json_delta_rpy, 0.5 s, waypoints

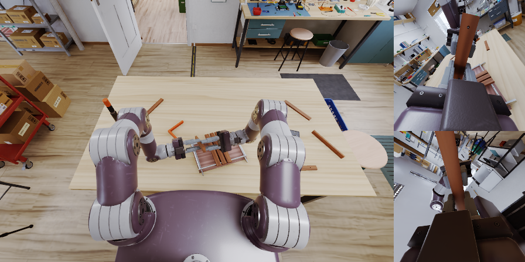R 389 -24 1036, -27 96 0, -69 -19 -70, 26. L 411 4 1007, 26 -96 -1, -69 -18 -70, 26. Base. Camera 14 2 1722, 55 1 -83, 2 -100 0

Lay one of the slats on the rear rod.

{"right": {"position": {"x": 0.2, "y": 0.2, "z": 0.2}, "grip": 0.23}, "left": {"position": {"x": -0.3, "y": 1.9, "z": 0.1}, "rotation": {"roll": 0.0, "pitch": 0.1, "yaw": -0.5}, "grip": 0.46}}
